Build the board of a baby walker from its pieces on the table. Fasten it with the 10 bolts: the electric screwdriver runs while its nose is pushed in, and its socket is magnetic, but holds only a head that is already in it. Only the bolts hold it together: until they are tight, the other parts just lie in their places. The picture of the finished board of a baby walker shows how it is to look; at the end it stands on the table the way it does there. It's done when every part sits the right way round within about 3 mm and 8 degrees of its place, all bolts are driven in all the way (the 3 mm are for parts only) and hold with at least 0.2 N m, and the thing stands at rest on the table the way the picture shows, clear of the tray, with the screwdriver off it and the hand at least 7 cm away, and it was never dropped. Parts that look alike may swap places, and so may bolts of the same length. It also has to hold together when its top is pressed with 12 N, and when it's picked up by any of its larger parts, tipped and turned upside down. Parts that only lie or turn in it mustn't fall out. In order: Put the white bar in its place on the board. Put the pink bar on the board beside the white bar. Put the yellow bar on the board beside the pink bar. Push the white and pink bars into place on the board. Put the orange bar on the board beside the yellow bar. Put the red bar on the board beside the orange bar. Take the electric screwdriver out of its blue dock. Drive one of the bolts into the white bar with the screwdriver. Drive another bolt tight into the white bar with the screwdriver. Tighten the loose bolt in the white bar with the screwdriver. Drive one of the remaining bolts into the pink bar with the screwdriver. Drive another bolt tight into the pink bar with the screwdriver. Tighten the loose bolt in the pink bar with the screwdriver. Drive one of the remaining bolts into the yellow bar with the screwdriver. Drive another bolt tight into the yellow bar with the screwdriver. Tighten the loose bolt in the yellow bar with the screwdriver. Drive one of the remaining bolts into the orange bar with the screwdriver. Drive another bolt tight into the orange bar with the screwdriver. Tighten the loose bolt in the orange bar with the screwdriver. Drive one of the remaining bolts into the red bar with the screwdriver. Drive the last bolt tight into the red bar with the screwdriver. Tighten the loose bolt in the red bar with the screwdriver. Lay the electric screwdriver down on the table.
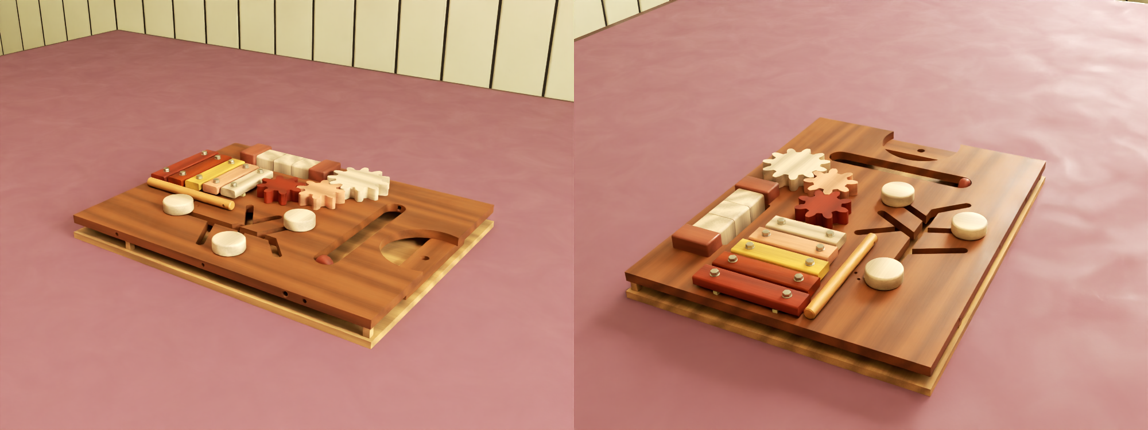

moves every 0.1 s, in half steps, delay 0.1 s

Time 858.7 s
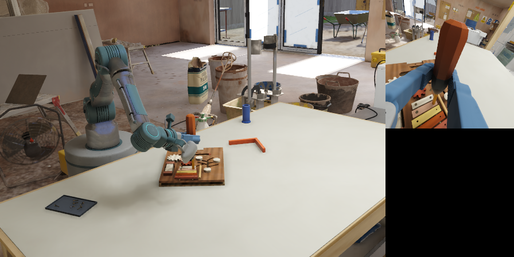C519 R499632613564533569573500432033e422558639

hold
hold
hold
hold
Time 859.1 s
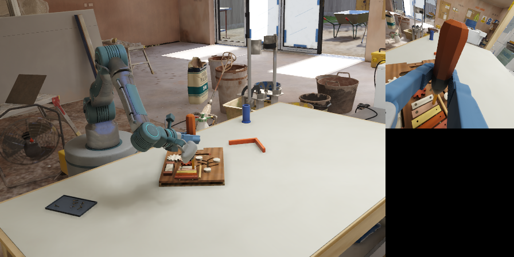C519 R499632612565533568573500431033e422558639

hold
R498504504
hold
hold
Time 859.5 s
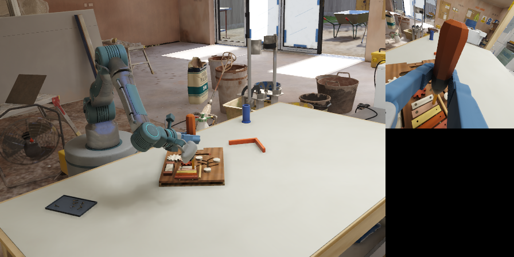C519 R499632613565533568573500431033e422558639

R500502503
hold
R500504503
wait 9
R500502503
R500498503
R498496504
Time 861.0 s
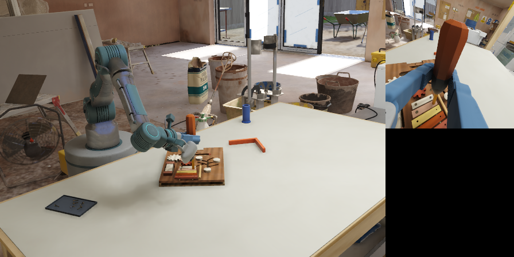C519 R499632612565533568573500431033e422558639

R498496504
R498496504500496500500
R500496503500494500500
R500496503
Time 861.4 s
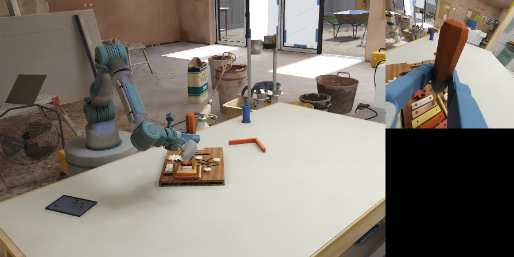C519 R499631613564533569573500432033e422558639

R500496503499498501500
R498494504
R498492504500498500500
R498490504
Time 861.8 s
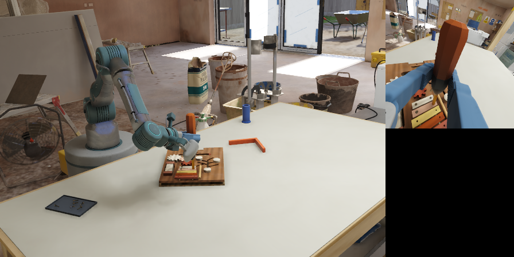C519 R499631613563534570575500434033e423558639

R500488503
R500490503
hold
hold
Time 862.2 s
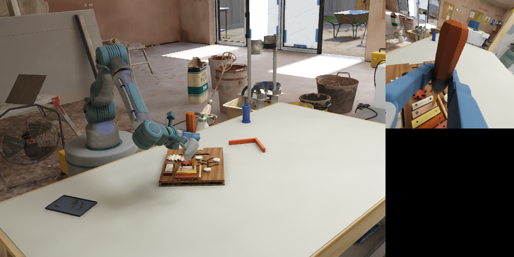C519 R499630613562533571575500434033e423558640

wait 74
R498494501
R498490501
R498488501
R500486503
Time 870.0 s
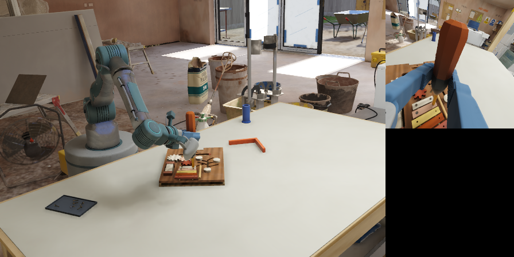C519 R499629613562533571575500434033e423557640

R496480501500502500500
R485472495500504500500
R464472486500508500500
R435482475500514500500
